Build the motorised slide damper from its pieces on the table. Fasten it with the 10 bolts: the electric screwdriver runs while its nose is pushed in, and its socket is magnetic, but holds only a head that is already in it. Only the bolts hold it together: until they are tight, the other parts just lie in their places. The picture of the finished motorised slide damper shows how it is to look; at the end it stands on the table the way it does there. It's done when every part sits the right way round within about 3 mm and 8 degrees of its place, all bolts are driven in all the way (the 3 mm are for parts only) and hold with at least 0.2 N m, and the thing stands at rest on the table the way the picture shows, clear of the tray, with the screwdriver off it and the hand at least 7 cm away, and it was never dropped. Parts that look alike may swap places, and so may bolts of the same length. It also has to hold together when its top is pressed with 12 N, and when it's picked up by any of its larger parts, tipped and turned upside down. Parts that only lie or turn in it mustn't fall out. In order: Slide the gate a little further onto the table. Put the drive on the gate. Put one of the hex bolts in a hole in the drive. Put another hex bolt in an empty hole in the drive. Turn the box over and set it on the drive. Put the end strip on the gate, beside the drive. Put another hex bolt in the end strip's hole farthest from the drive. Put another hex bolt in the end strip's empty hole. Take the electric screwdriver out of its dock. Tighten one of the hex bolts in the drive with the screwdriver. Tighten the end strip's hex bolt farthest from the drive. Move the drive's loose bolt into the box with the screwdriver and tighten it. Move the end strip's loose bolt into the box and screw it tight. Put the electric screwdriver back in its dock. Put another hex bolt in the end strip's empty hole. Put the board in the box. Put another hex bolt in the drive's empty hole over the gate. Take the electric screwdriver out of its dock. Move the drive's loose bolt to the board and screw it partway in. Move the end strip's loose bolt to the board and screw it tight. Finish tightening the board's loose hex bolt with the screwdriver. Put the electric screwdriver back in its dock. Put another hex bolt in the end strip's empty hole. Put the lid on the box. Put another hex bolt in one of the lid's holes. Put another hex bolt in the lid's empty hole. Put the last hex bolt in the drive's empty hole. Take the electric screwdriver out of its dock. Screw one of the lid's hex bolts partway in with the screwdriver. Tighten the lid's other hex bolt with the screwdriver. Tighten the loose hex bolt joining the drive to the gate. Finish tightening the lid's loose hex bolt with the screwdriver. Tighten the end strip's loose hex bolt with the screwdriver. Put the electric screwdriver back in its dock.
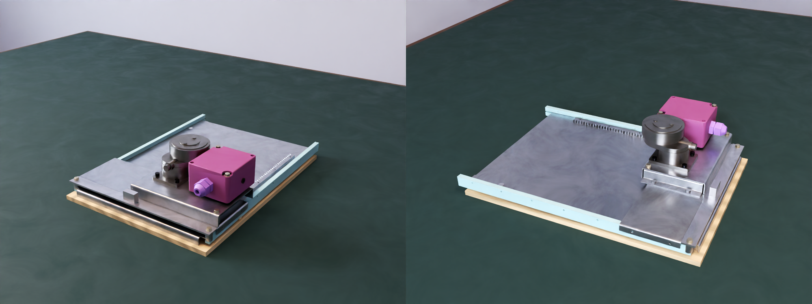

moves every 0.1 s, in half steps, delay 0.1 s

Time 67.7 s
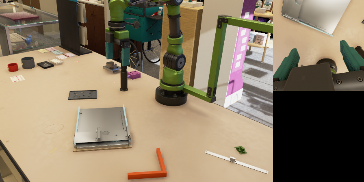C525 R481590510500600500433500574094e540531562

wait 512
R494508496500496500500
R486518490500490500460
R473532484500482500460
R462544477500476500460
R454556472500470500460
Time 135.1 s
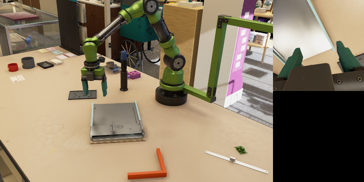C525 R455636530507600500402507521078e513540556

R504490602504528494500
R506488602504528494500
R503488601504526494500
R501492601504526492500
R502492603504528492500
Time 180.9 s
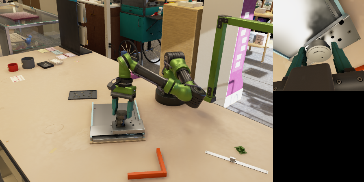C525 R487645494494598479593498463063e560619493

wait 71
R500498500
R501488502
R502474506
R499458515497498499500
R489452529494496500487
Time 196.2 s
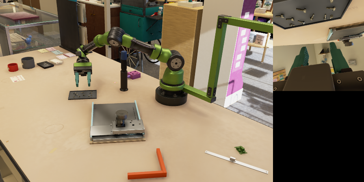C525 R430643566514553416599500516050e475580568

R460522495498496501500
R482520496
R493510498501500502500
hold
hold
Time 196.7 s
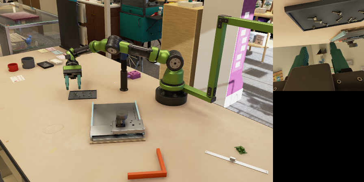C525 R420647565518553417598500521050e472591575

hold
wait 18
R500508500500498500463
R502518499500492500500
R502526499500488500500
R499528498500484500500
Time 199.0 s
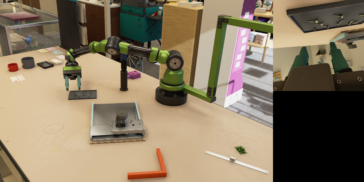C525 R420649564520553418597500524050e472593576

R499528498500486500500
R500528500
R500522500
R500516500500500500500e501508510
R500512500
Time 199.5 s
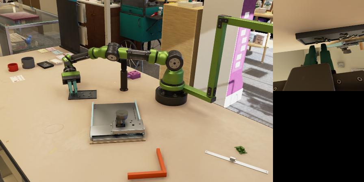C525 R420656564528553420595500532013e471602580

R500508500
R500506500
hold
hold
R500504500500500500487
hold
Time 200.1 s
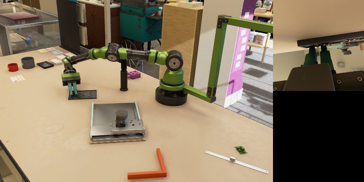C525 R420658564528553420595500533013e471603581

hold
hold
hold
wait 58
R501498502
R501488502
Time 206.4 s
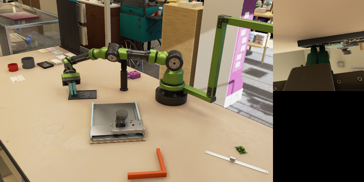C525 R419658564528553420595500533006e471603581

R506464498502498506500
R514438493505494515500
R531430487509492520500
R550434480510490524500
R565442473511488526500
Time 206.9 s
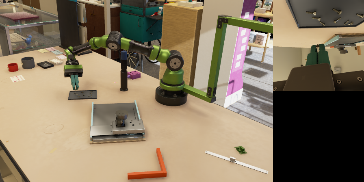C525 R425645562524560423593510536006e473586574

R576450469512486528500
R583458465512484530500e573398430
R584464462514482529500
R581468459514482529500
R578474456514482529500
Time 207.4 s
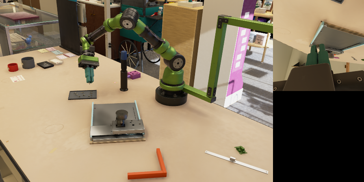C525 R446633553514573433581530550006e492555556

R576480450516482528500
R578484445516482526500
R578486445517482526500
R574488445517480526500
R571490443517480524500
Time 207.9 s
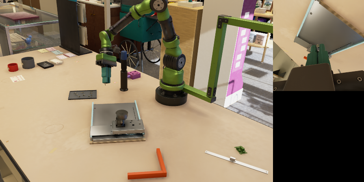C525 R468628539502584446561541568006e524536552

R567494443519480523500
R564498440519480523500
R560498437519480523500
R558498435519480523500
R557500433519480523500
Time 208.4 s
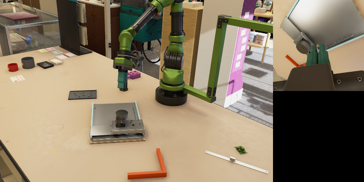C525 R486627523491592461536539585006e545530578

R556504430520482521500
R553508427520482521500
R550514425521480518500
R548518426521478518500
R544524425523478517500
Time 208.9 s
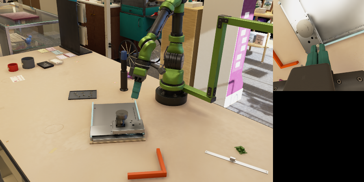C525 R501629503478595477512526596006e547530573

R541530422522480516500
R535540424522480516500
R526554434522480516500
R516560450519482512500
R508552474513490506500
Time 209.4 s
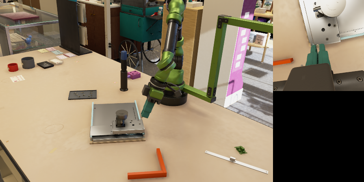C525 R511641484466594493490504599006e543533547

R502540493505496502500
R499526503
R499514504
hold
R500500500
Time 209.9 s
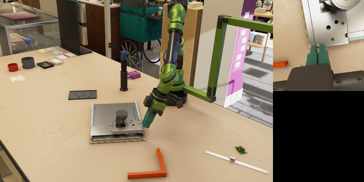C525 R511649482464593495487500599006e543537536

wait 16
R502502499
R504504499
R504506499
hold
hold
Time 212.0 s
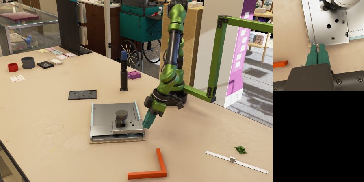C525 R512649482464593495487500599006e543538535

hold
hold
hold
hold
hold
hold
hold
hold
R498500501
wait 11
R499504498
R499506498
R500504500
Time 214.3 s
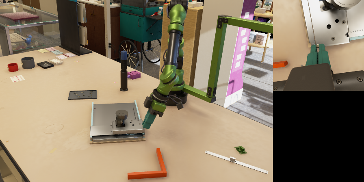C525 R511650482464593495487500599006e543538535

hold
hold
R500502500
R500504500
R501504502
R501504502
